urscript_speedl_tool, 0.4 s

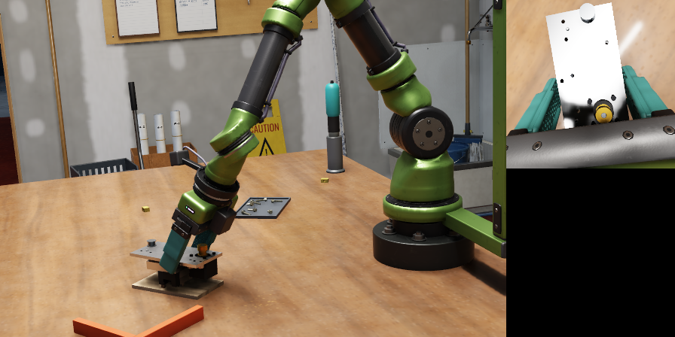R -135 401 1200, -43 86 26, 53 1 85, 73. Camera 455, -1 22 98, 100 7 0

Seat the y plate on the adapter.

speedl(in_tool([0.001, 0.000, 0.002, 0.00, -0.01, 0.00]), a=5)
rq_move(20)
